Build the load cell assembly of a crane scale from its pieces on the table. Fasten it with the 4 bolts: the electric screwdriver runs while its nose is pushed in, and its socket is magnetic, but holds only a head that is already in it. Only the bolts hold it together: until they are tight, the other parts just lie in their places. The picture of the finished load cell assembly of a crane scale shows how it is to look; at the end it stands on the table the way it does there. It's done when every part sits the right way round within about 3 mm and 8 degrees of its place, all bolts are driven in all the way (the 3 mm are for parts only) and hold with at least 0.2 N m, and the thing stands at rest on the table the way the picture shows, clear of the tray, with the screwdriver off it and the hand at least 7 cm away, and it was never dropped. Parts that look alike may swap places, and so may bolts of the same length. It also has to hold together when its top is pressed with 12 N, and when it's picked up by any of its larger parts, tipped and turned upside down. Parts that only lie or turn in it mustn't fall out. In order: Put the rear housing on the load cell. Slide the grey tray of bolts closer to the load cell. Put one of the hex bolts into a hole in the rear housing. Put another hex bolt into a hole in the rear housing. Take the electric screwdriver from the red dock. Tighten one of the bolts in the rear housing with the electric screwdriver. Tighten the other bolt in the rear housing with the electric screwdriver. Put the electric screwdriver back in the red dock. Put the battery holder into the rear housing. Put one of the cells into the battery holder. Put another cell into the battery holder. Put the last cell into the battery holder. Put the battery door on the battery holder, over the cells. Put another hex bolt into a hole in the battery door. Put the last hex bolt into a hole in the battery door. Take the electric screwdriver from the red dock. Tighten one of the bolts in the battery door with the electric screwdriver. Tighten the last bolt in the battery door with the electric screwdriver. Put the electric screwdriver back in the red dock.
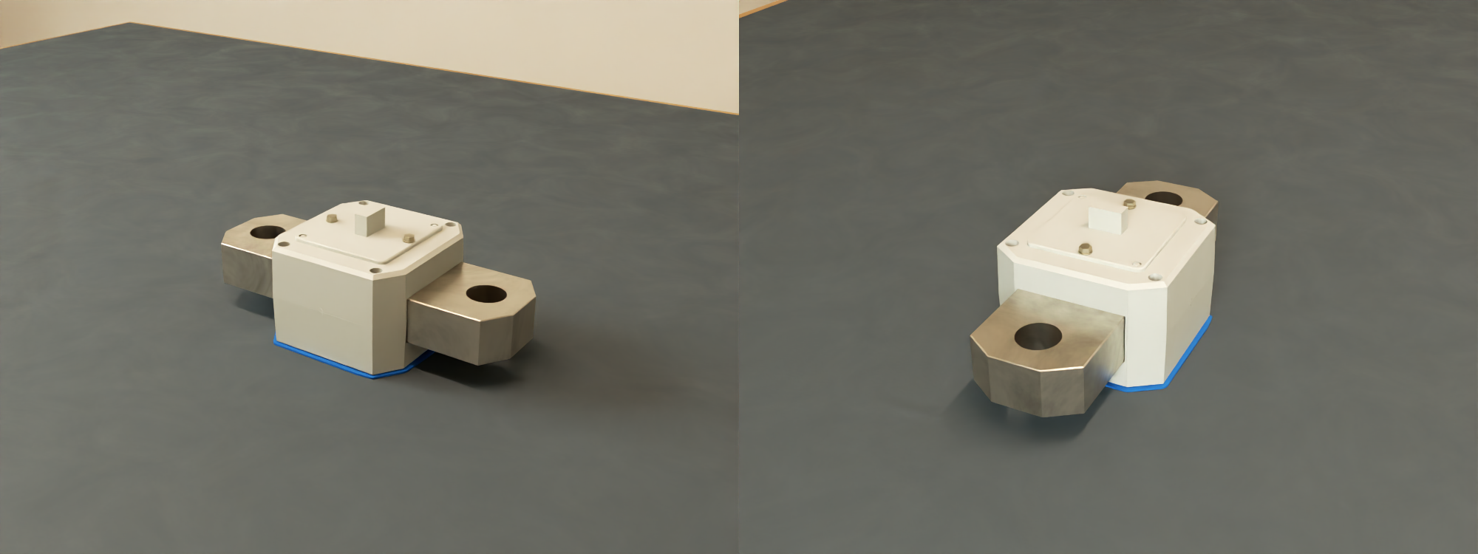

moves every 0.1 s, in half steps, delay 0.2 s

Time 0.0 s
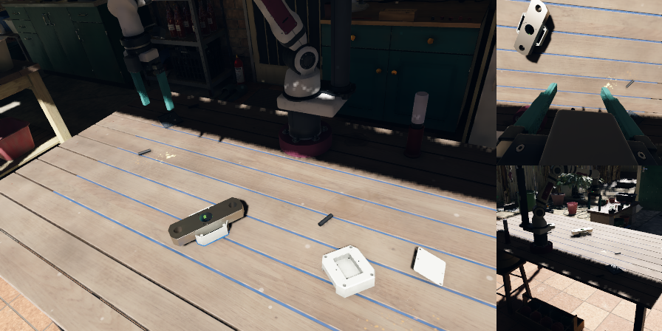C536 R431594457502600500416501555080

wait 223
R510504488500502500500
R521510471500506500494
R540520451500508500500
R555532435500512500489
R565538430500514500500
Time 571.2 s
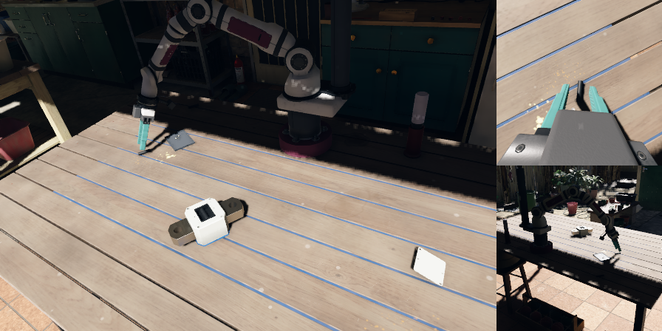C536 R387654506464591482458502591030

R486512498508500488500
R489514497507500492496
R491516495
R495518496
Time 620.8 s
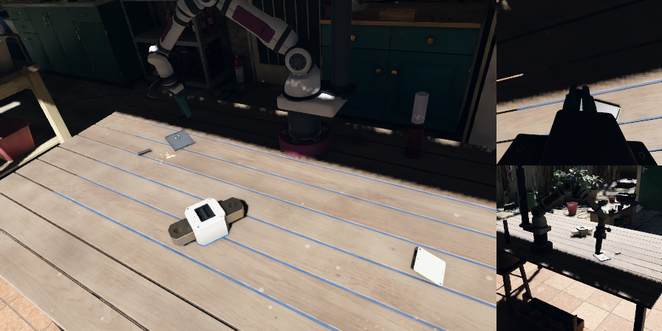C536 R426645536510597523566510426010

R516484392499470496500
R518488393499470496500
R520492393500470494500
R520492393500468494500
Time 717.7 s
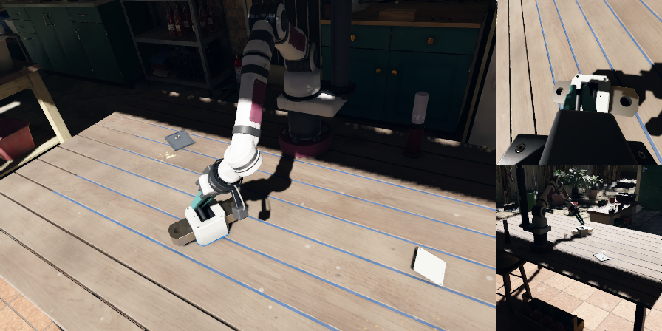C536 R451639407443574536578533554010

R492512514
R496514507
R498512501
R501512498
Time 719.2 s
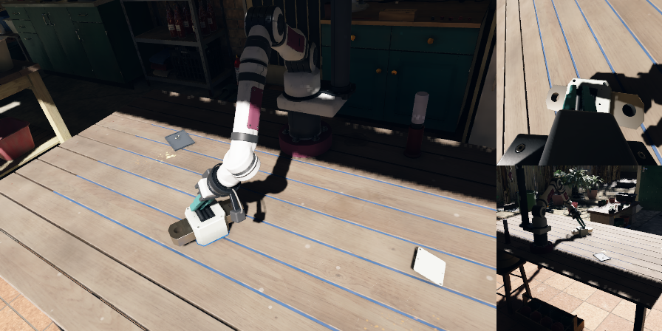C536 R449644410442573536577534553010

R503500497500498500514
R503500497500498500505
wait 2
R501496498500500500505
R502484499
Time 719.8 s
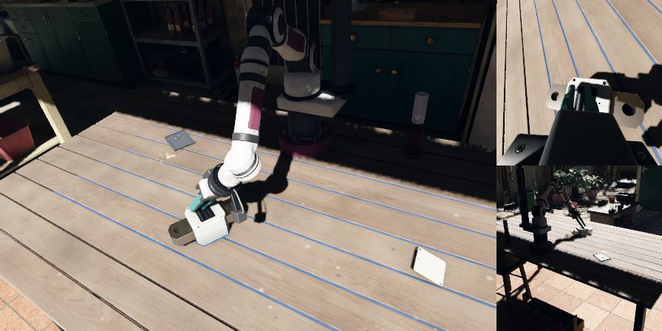C536 R450644409442573536577534554015

R505478497
hold
hold
R500498500
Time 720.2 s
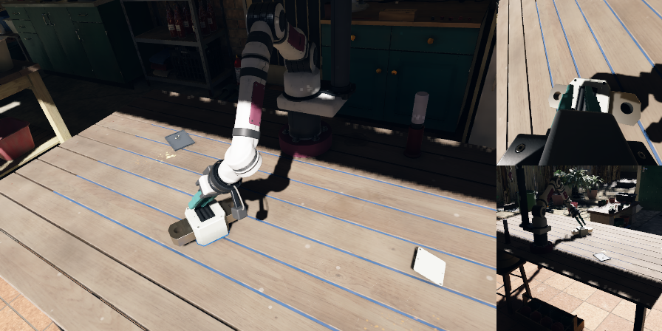C536 R450640409442573536577534554020

hold
R500500500
hold
hold
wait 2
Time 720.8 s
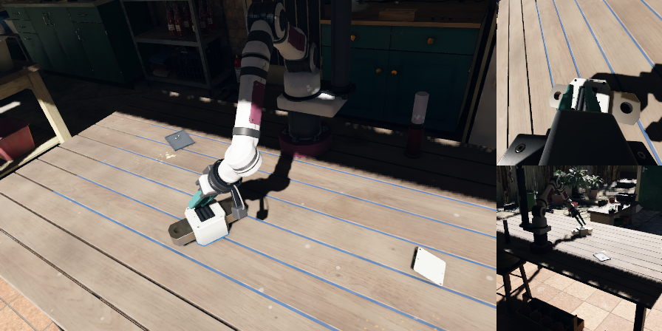C536 R450640409442573536577534554020

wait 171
R504486507497500497500
R510466516496500493503
R524462532490500484500
R541472552485500475494
R546486564480502469500
R539494564481502467500
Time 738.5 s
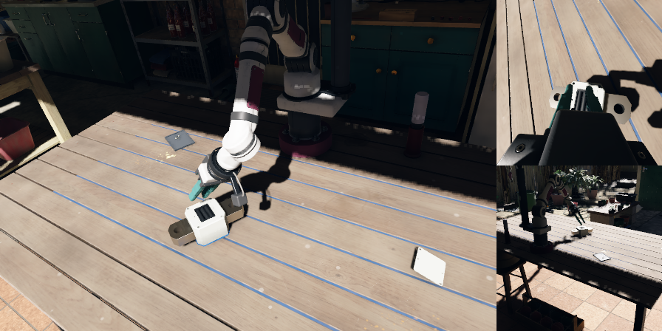C536 R454635414448579531579531553023

R533502558481502467497
R529510550479500465495
R520518539479500466500
R506524529479500466500
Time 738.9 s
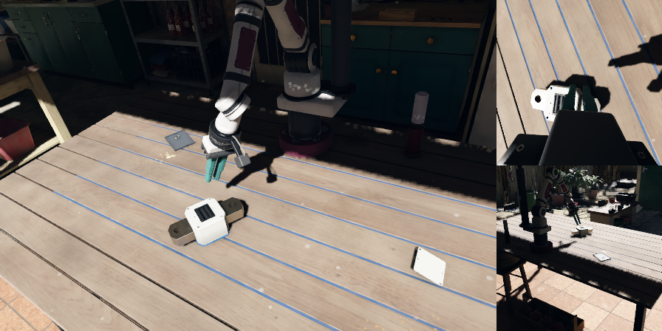C536 R462634426468593518585520548010

R487530515478500468500
R469538499479500471496
R449544481480500477500
R436550464481500480497
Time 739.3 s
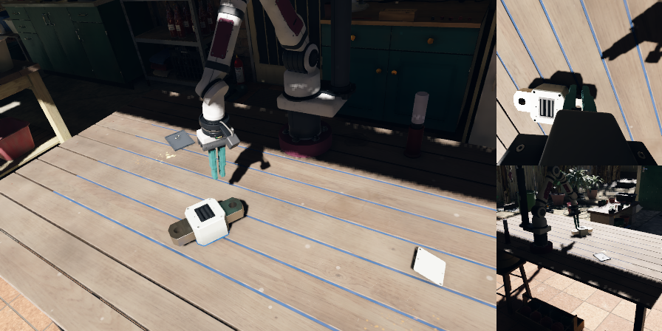C536 R462639431491600502588507547003

R434550455484500485500
R442548456488500490500
R460542465493500496500
R480534475
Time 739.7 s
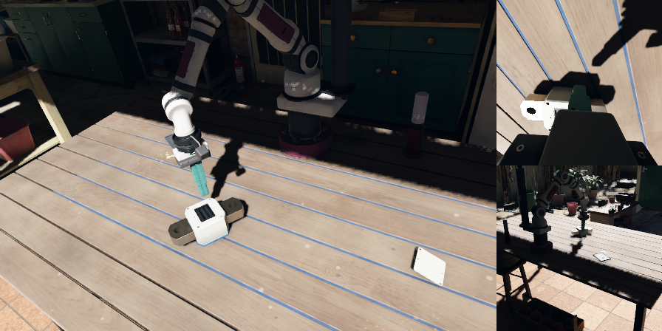C536 R449650423505599491589500546000

R496522486498500501500
hold
hold
hold
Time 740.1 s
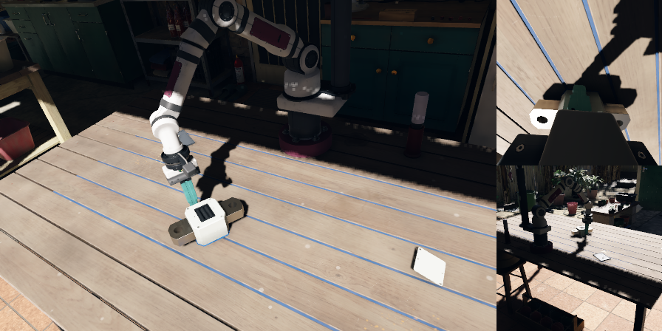C536 R446656419507599488589499546000

hold
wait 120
R500488500
R499466502
R498442501
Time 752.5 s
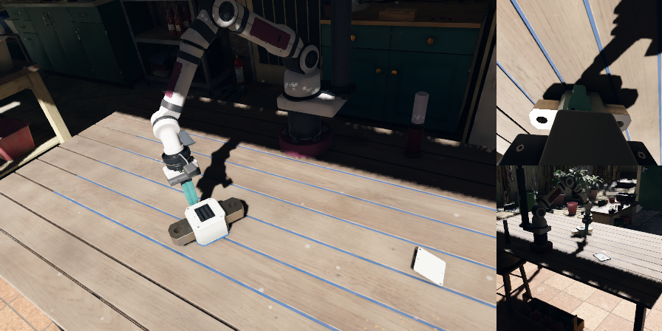C536 R446656419507599488589500546000

R497422503
R497408503
R496402499
R499412489508500500519
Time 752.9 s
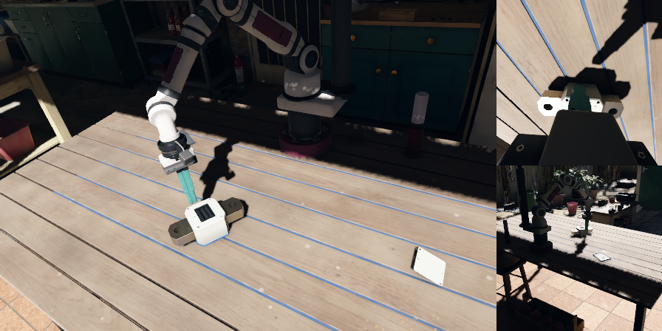C536 R445642420506599488589500546000

R504432478518498503500
R504468466525498506540
R500506450529500507500
R495538440531500509528
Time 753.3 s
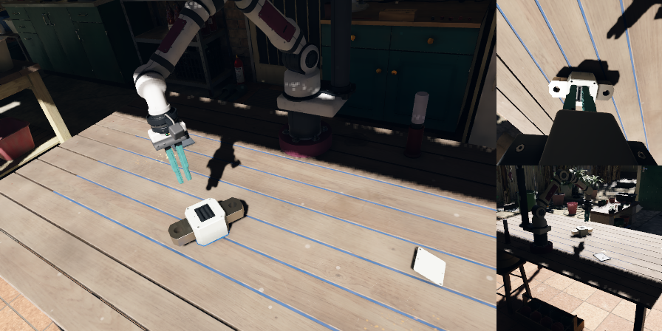C536 R445626417504600496589498546023

R489556438527498508500
R487564452519498506504
R492566472
R495558488501500502500
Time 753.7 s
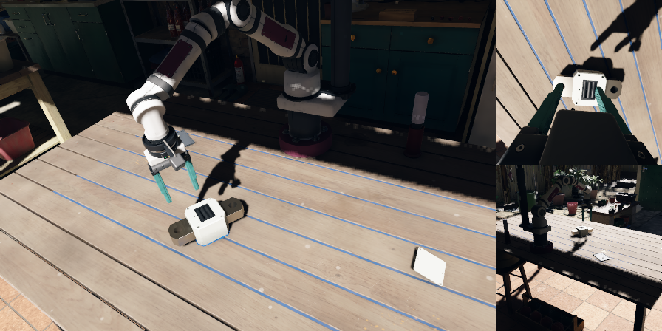C536 R444634405499599517589493546060

R499540496
R500522500
R500510500
hold
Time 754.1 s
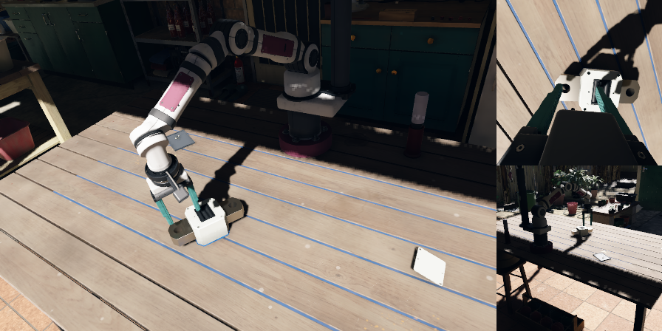C536 R443644403498598519589493545060

hold
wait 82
R500502500
R500506500
R500506500
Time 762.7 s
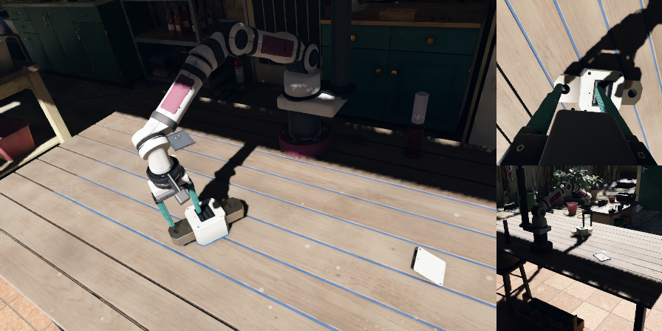C536 R443645403498598519589493546060

R501504498
R501502498
hold
hold
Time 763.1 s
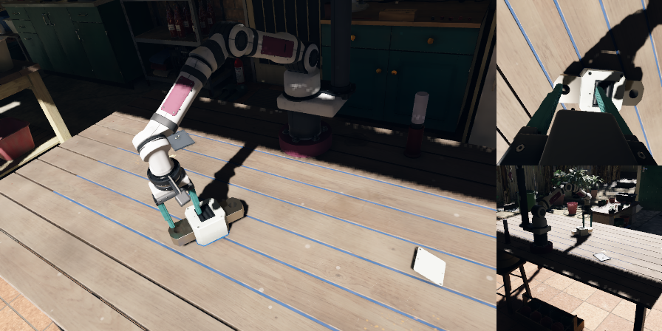C536 R443646403498598519589493546060

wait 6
R502502501
hold
R500504500
hold
R499504502
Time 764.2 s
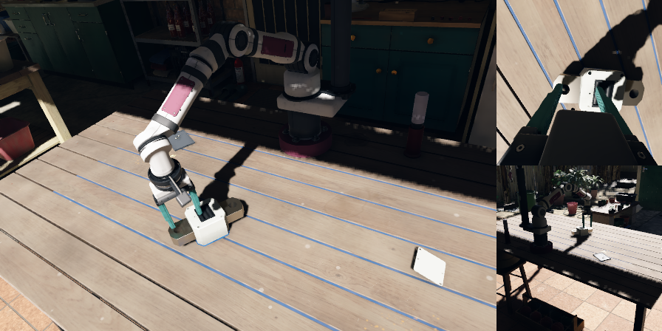C536 R443646403498598519589493546060

hold
R499502502
hold
hold
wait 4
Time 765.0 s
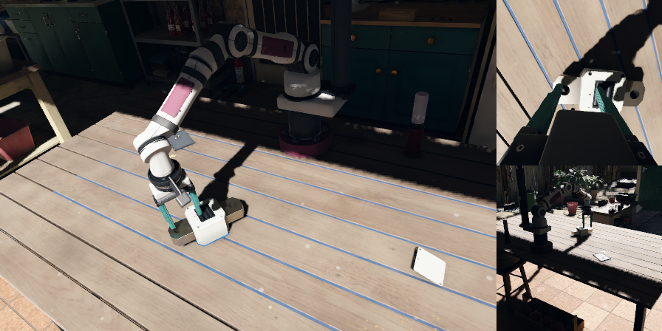C536 R443647403498598519589493546060

hold
hold
hold
hold
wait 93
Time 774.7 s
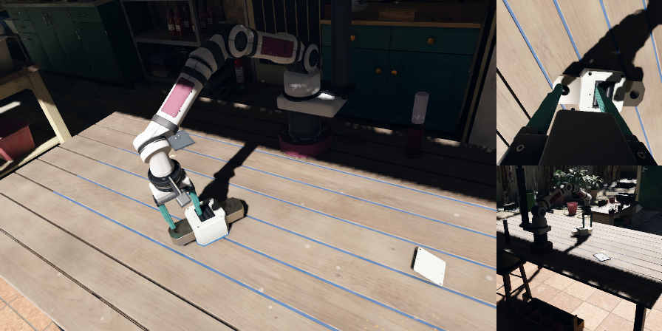C536 R443647403498598519589493546060

hold
hold
hold
hold
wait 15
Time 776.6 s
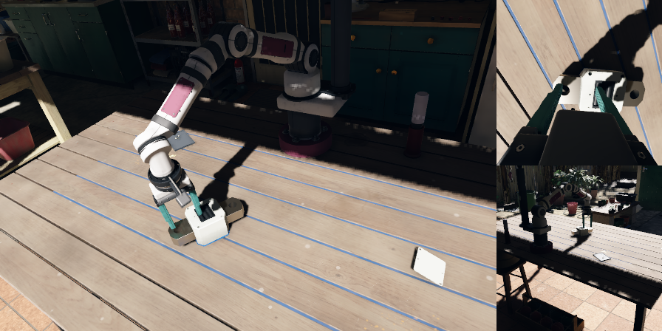C536 R443647403498598519589493546060

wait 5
R502502501
hold
R504502501
hold
R502502501
R502502501
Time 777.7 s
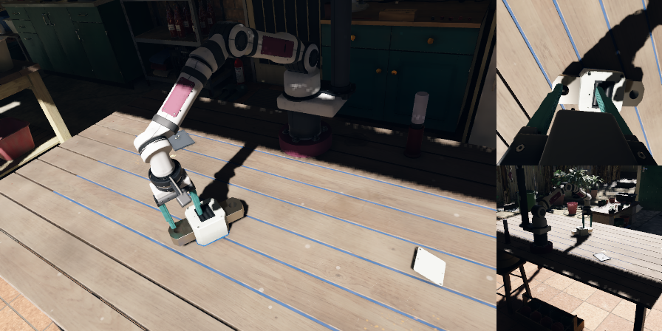C536 R444647403498598519589493546060

hold
hold
hold
hold
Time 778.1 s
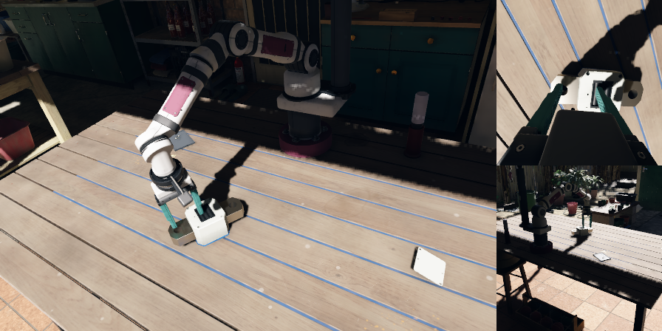C536 R444647403498598519589493546060

hold
hold
hold
hold
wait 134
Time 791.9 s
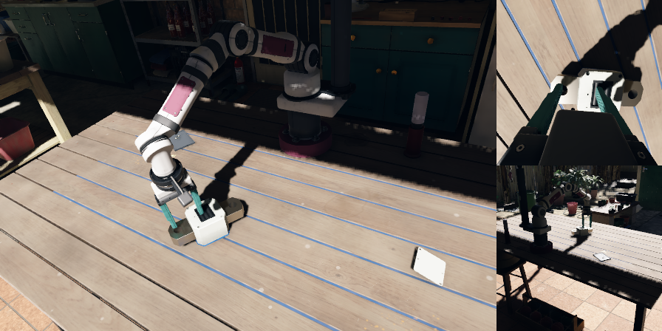C536 R444647403498598519589493546060

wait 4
R502500501
R501500502
R501500502
R501500502
hold
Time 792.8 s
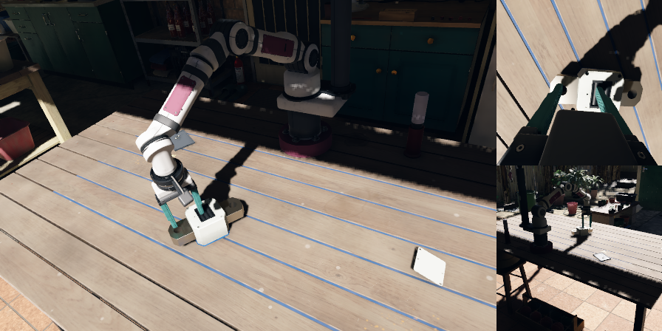C536 R444647404498598519589493546060

hold
hold
hold
hold
hold
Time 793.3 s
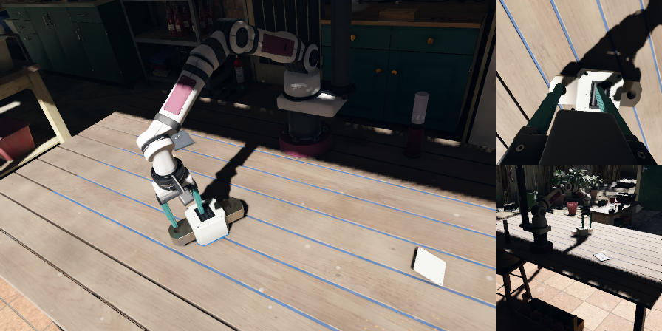C536 R445647404498598519589493546060

hold
hold
hold
hold
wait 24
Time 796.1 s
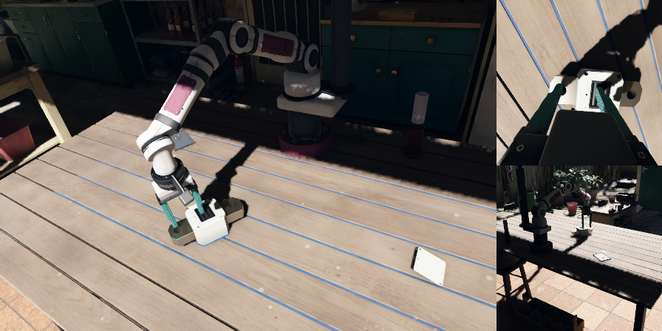C536 R445647404498598519589493546060

hold
hold
hold
hold
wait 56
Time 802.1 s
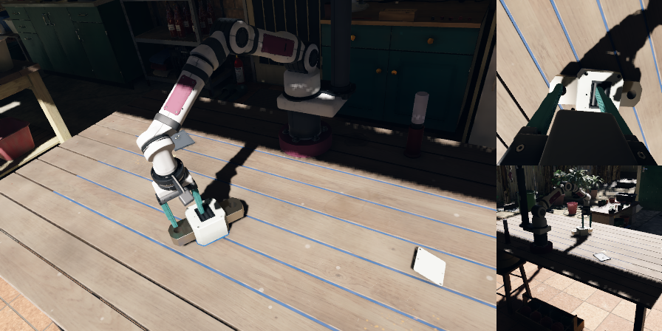C536 R445647404498598519589493546060

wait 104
R500502500
hold
R501502498
R499504498
hold
